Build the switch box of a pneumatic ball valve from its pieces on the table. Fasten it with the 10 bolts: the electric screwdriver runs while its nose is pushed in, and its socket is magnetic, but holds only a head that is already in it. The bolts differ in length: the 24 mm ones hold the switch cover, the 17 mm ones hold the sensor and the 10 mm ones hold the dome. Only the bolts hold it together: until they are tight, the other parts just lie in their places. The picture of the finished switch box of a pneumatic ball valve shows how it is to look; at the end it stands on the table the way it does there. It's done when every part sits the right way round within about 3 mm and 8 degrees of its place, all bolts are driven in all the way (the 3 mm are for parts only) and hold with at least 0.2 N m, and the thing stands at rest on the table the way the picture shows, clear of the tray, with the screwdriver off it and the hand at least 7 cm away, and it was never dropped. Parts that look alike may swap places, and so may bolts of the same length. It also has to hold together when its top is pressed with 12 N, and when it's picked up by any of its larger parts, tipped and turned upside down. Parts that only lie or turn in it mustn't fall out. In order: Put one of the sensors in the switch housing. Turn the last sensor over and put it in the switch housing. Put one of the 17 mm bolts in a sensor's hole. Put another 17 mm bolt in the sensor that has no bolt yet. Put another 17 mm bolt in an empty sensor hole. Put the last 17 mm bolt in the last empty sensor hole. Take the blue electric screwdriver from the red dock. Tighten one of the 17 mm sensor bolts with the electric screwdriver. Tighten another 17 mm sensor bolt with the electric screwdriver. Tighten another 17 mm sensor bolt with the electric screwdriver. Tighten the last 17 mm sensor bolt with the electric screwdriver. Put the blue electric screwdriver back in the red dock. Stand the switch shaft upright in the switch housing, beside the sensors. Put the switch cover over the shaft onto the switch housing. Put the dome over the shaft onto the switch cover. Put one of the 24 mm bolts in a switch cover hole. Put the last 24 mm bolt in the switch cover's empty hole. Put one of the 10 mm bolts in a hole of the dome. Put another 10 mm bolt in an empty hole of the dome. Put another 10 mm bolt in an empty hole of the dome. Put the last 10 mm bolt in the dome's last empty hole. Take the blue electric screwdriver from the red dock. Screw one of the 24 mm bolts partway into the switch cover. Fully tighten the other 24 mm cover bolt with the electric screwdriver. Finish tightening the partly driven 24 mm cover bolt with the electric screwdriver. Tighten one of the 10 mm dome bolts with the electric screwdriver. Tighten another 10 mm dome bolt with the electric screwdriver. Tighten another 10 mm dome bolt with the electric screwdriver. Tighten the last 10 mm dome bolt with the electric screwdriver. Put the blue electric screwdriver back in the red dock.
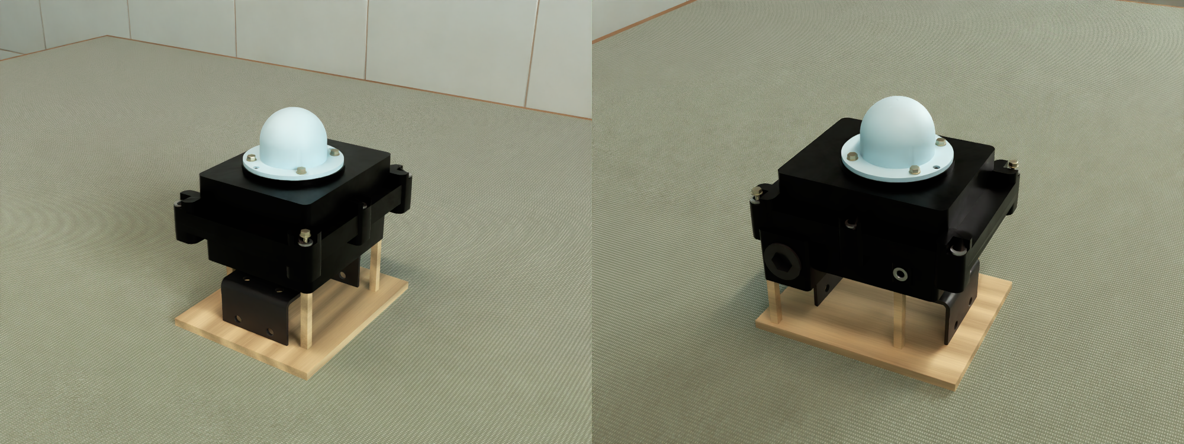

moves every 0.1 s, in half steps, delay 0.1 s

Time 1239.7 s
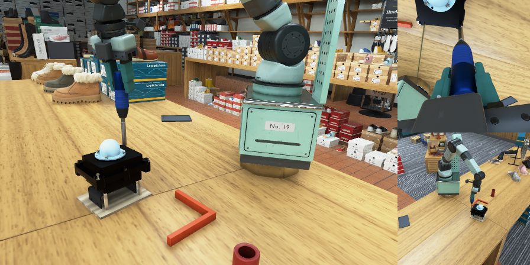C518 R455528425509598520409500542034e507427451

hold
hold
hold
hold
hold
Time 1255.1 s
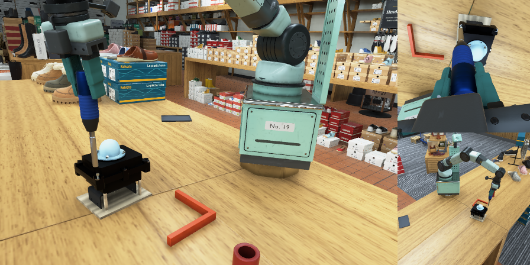C518 R450524382509598520409500542034e501445427

R498514499
R500510500
hold
hold
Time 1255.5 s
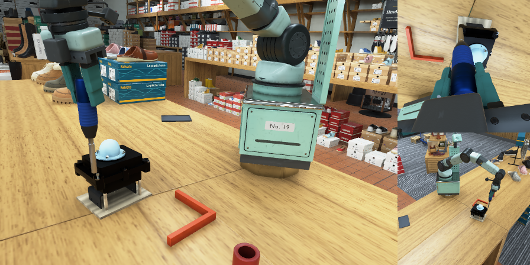C518 R450527381509598519409500542034e500447426

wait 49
R502500501
R502502504
R503502507
R503502507
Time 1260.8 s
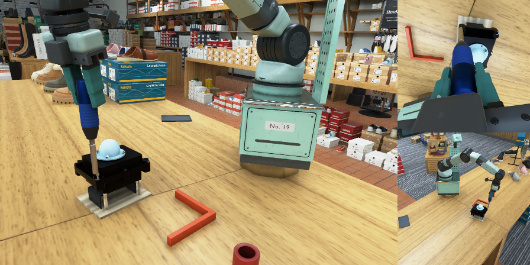C518 R450527382509598520409500542034e500447426

R504502505
R502502504
hold
R500502500
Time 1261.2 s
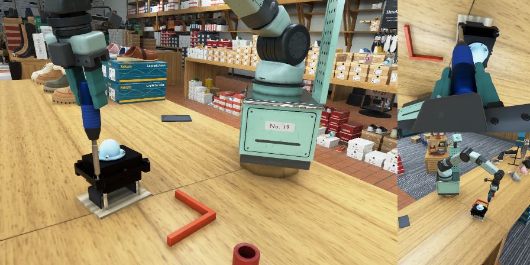C518 R451528383509598519409500542034e500446427

hold
R500502500
R500500500
R500502500
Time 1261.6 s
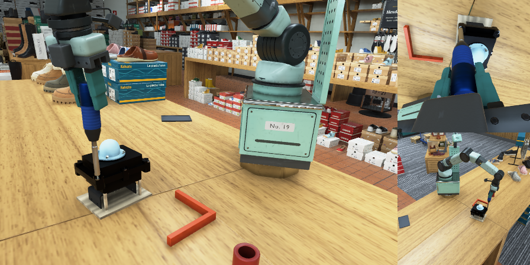C518 R451529383509598519409500542034e500446427

hold
hold
hold
hold
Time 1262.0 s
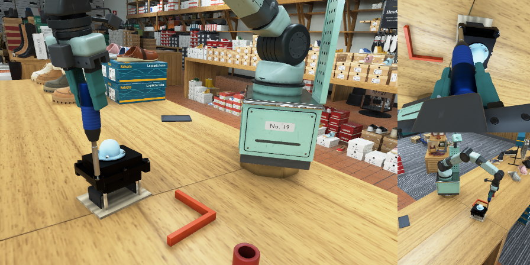C518 R451529383509598519409500542034e500446427

hold
R500500500
hold
hold
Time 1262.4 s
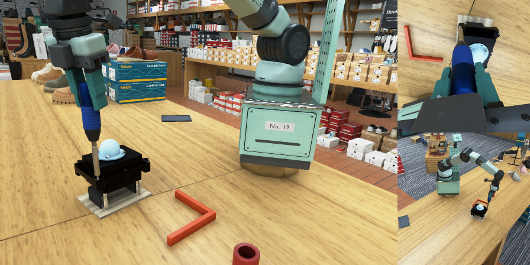C518 R451529383509598519409500542034e500446427

hold
hold
R500498500
hold
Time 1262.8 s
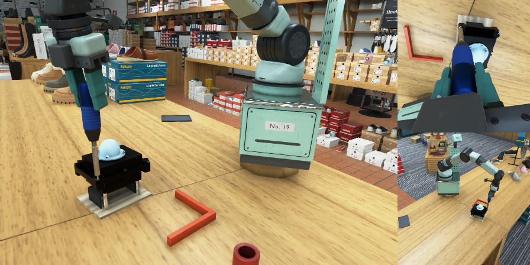C518 R451529383509598519409500542034e500446427

R500500500
hold
R503500500
hold
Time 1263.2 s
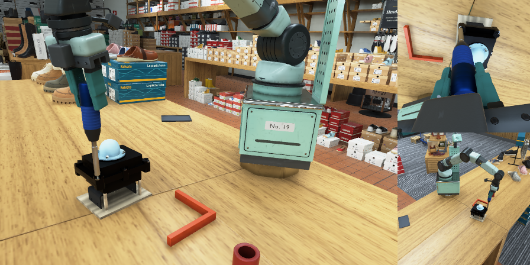C518 R451529383509598519409500542034e500446427

R502500501
hold
R499500502
hold
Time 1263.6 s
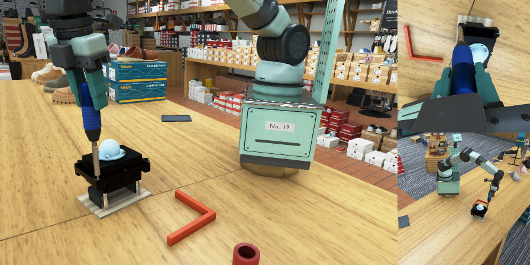C518 R451529383509598519409500542034e500445427

hold
R500502500
hold
R500500500
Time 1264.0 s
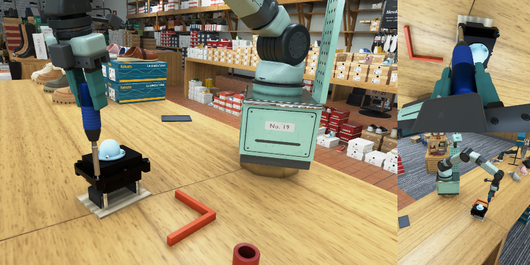C518 R451529383509598519409500542034e500446427

hold
hold
hold
hold
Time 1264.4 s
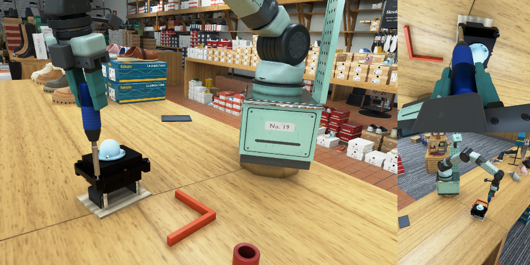C518 R451529383509598519409500542034e500446427

hold
R500502500
hold
hold
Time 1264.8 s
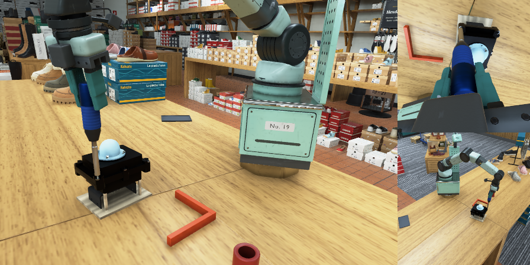C518 R451529383509598519409500542034e500446427

hold
hold
Re507498493
hold
